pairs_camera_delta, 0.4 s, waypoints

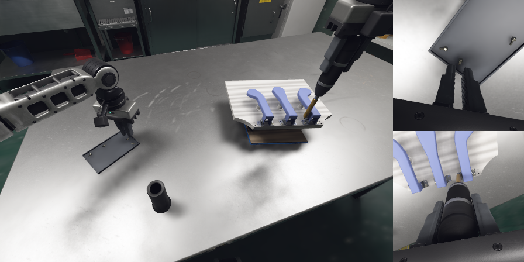R 320 -150 404, 0 67 74, 100 -3 3, 37. L -228 2 577, 0 66 75, -97 -18 16, 11. Base. Head -4 48. Camera 1222, 0 -67 -74

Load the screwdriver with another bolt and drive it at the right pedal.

R: position x=+0 y=+1 z=+0 rotation rx=+0.3 ry=+0.1 rz=+0.0 grip=-10 | L: position x=-2 y=+7 z=-4 | base forward=+0 left=+0 turn_left=+0.0 | head pan=-0.1 tilt=+0.0
